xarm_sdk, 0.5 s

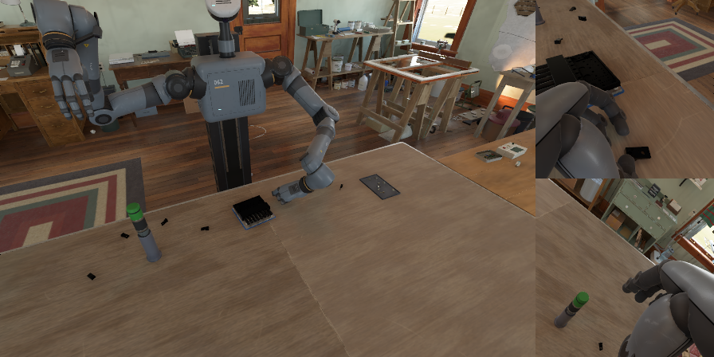R 375 -475 467, 0 0 -100, 100 0 0, 96, tips 17 -13 122, 29 106 123, 6 107 125, -18 107 121. L 447 83 13, -53 13 -84, 10 99 9, 11, tips 17 -28 108, 26 -65 109, 6 -44 74, -13 -40 67. Base. Camera 1181 -288 722, -74 30 -60, 38 92 -2
right.set_servo_cartesian([375.1, -475.5, 467.3, -179.8, 0.1, 89.8])
right.set_gripper_position(850)
right.move_thumb(16.8, -12.7, 122.0)
right.move_index(29.1, 106.0, 123.5)
right.move_middle(5.6, 106.9, 124.6)
right.move_ring(-18.0, 106.8, 121.1)
left.set_servo_cartesian([446.9, 82.9, 13.2, 173.7, -32.4, 177.4])
left.set_gripper_position(93)
left.move_thumb(17.4, -27.6, 107.8)
left.move_index(25.6, -65.4, 108.9)
left.move_middle(5.6, -43.8, 74.4)
left.move_ring(-13.1, -40.0, 66.7)
base.move(0.0, 0.0, 0.0)

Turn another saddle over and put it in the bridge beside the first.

right.set_servo_cartesian([375.2, -475.6, 467.2, -179.8, 0.1, 89.8])
right.move_thumb(16.8, -12.6, 122.0)
right.move_index(29.1, 105.9, 123.5)
left.set_servo_cartesian([446.6, 82.9, 4.7, 173.7, -32.5, 177.4])
left.move_thumb(17.2, -26.9, 107.7)
left.move_index(26.1, -65.4, 108.8)
left.move_middle(5.6, -43.8, 74.5)
left.move_ring(-13.2, -39.9, 66.1)
base.move(0.1, 0.0, 0.0)
